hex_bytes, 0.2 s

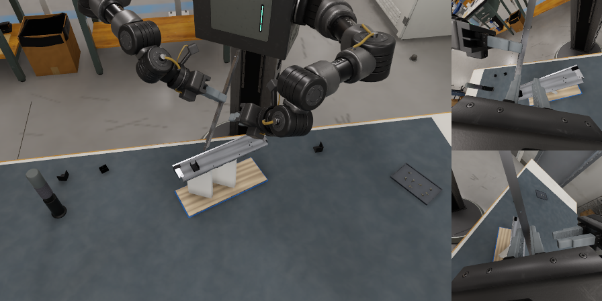R -12 735 769, 79 61 7, 53 -62 -58, 14. L 38 737 686, -53 62 58, 79 61 7, 24. Base. Camera 1099, 0 78 62, 100 -1 0

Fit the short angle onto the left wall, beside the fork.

80484985381B8257E1E5381B86A7B181D7DD7DCC8280080085A
